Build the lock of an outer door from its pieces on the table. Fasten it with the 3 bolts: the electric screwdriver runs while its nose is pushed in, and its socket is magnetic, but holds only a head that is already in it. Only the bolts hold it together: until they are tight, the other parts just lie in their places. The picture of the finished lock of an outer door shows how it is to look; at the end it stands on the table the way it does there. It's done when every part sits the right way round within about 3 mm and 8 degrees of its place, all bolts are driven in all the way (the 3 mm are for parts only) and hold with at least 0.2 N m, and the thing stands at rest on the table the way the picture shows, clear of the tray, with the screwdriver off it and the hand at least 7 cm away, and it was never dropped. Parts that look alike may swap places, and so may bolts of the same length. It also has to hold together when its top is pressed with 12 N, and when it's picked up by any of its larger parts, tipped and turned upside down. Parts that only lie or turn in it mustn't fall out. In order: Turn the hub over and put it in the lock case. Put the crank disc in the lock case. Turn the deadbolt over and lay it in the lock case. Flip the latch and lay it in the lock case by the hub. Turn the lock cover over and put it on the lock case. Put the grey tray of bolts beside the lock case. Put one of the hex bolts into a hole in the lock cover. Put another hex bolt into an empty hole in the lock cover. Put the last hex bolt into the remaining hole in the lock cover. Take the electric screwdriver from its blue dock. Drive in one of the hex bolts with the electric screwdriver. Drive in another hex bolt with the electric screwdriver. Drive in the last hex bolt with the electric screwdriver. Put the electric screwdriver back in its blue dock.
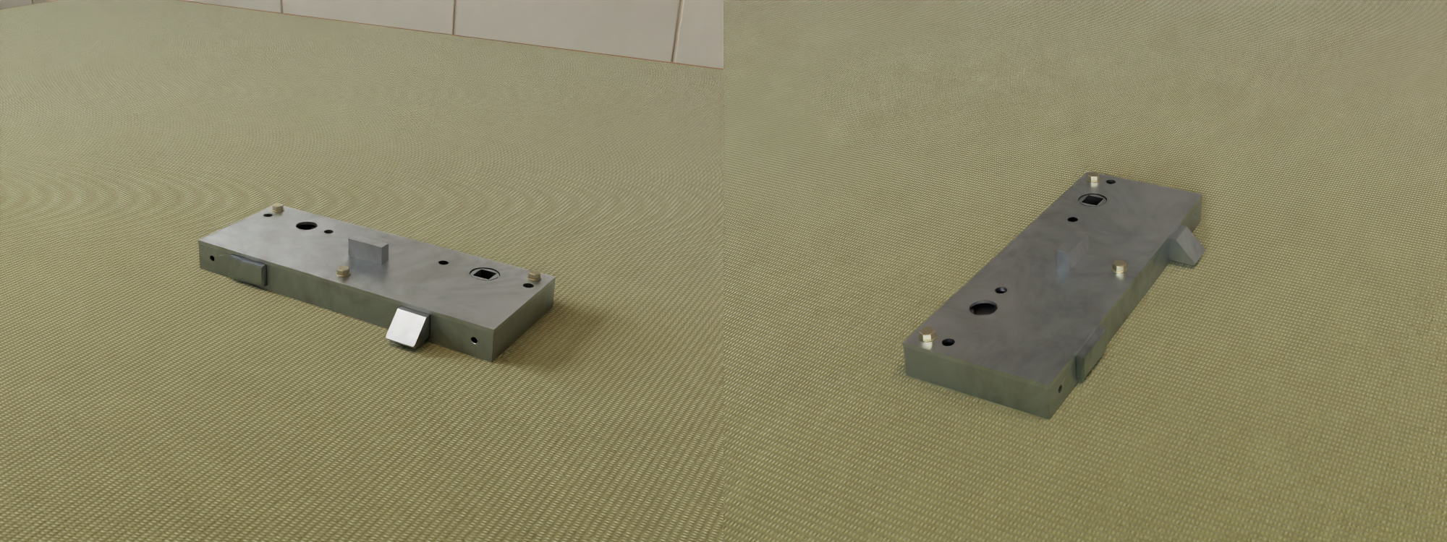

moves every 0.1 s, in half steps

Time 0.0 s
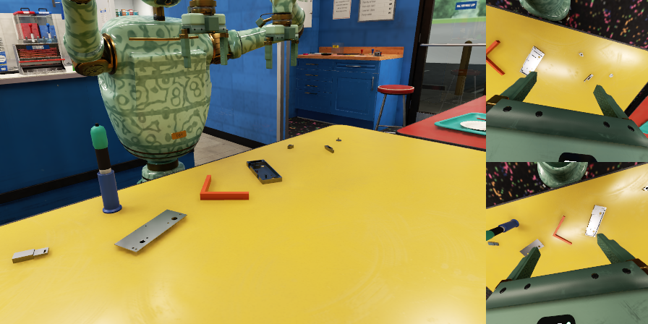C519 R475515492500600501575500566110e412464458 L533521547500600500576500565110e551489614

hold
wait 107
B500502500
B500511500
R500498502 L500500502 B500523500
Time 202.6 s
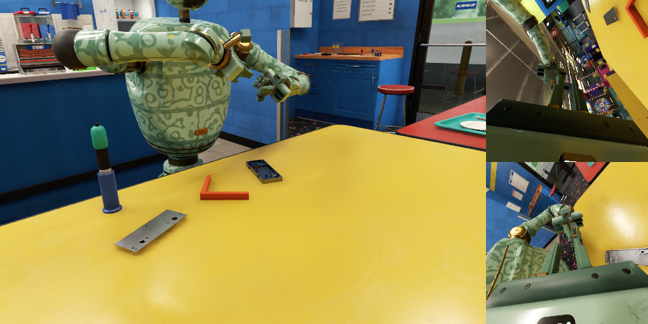C519 R505518498549534580551563442026e405500456 L509530510447487416558567453014e562545626

L448464466462496522500
L462476476472498516500
L476484484484498510500
hold
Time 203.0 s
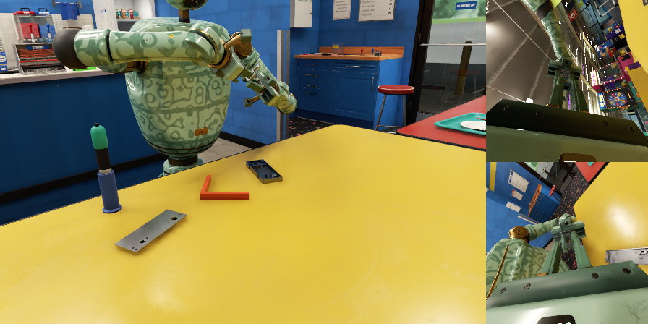C519 R505518498549534580551563442026e405499456 L502526506451467419552563443014e547565617

L496498500498500502500
L498500502
hold
hold
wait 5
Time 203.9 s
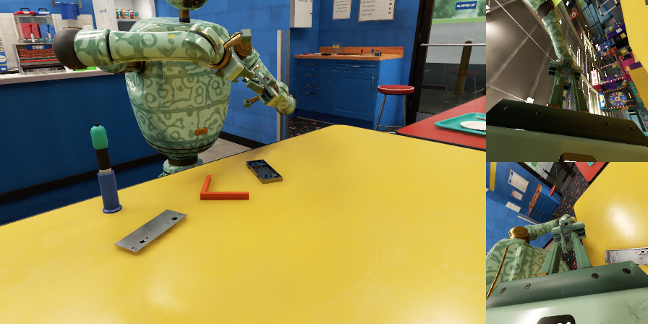C519 R505518498549534580551563442026e405500456 L502526506451467419552563442014e546566617

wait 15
R500500502
R502502504
R504502508
R504502510
R504502510
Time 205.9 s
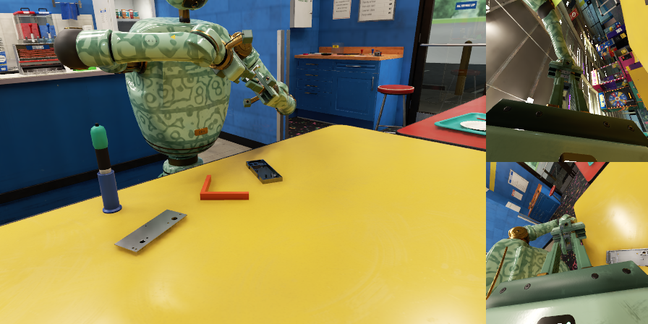C519 R505518500549534580551563442026e406500456 L502526506451467419552563442014e546566617

R502502510
R502504510
R504504508
R506504508
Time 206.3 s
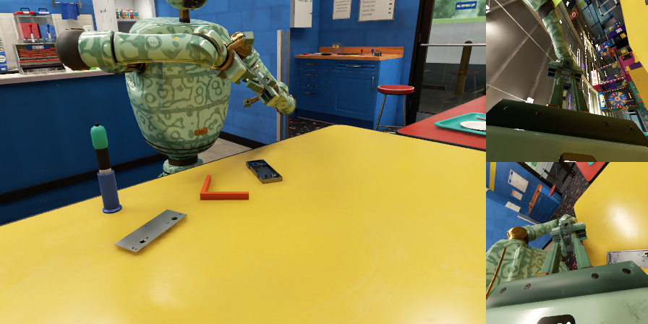C519 R506519502549534580551563442026e407500456 L502526506451467419552563442014e546566617

R506504510
R504502510500500502500
R504502510
R504502508
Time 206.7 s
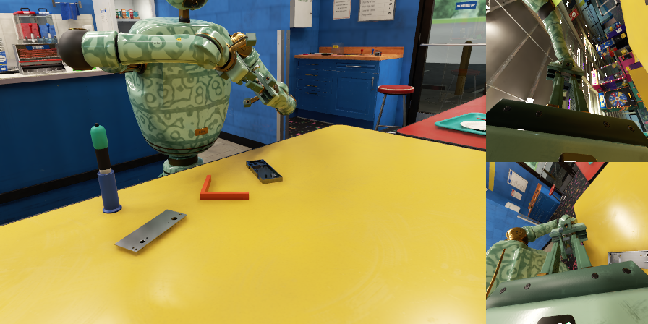C519 R507520503549535580551564442026e408500456 L502526506451467419552563442014e546566617

R504502508
R504502508
R502502510
R502502508
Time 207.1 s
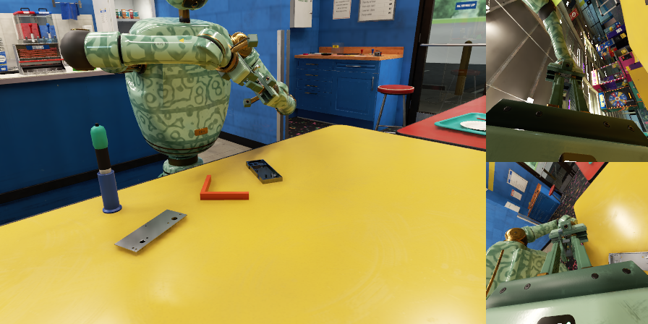C519 R508521505549535580550564442026e409501456 L502526506451467419552563442014e546566617

hold
R502500502
R500498502500500500497
hold
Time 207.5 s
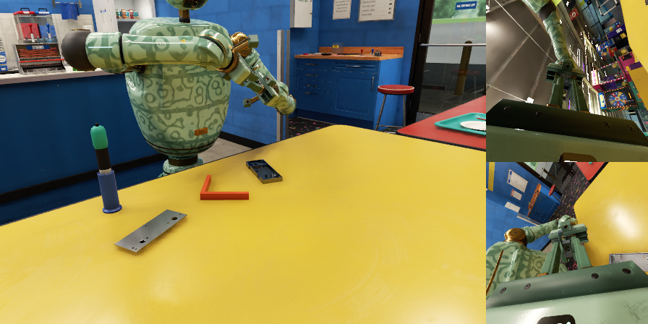C519 R509521506549535580550564442023e409501456 L502526506451467419552563442014e546566617

R498498500500500500497
hold
R500500502500500500497
R500500502
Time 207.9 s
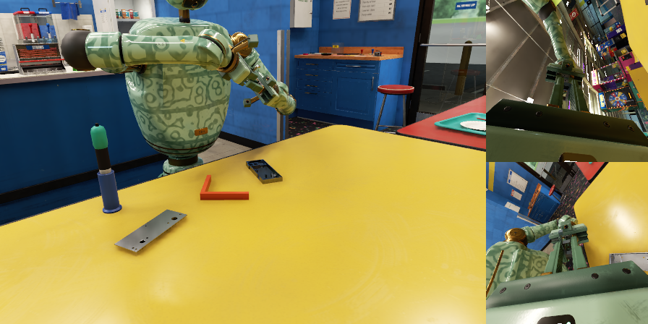C519 R509521505549535580550564442017e409501456 L502526506451467419552563442014e546566617

R500500502500500500497
hold
R498498500500500500497
hold
R500500502500500500497
R500500502
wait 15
